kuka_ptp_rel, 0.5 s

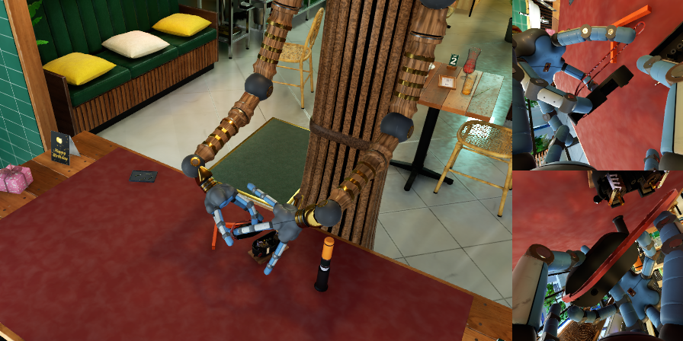R joints 30 14 -29 61 66 -78 -123, 630 -89 183, 11 84 -53, -28 54 79, 60, tips 0 -39 178, 116 0 177, -1 40 178, -116 0 177. L joints 5 10 -16 67 61 -68 -35, 622 -58 192, 12 -82 -56, -87 18 -45, 160, tips 0 90 179, 145 0 159, 0 -90 179, -146 0 158. Torso joints 702. Base. Camera 1633 504 1267, -71 -40 -58, -51 86 4

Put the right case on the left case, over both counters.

R: PTP_REL {A1 0.41, A2 -1.63, A3 -0.55, A4 3.59, A5 -4.18, A6 0.37, A7 4.99}
R: GRIP(45.0)
L: PTP_REL {A1 6.81, A2 -3.19, A3 1.78, A4 13.82, A5 -12.60, A6 -17.42, A7 -3.30}
L: GRIP(160.0)
L: SET_index({index_x 1.1, index_y 0.0, index_z -0.9})
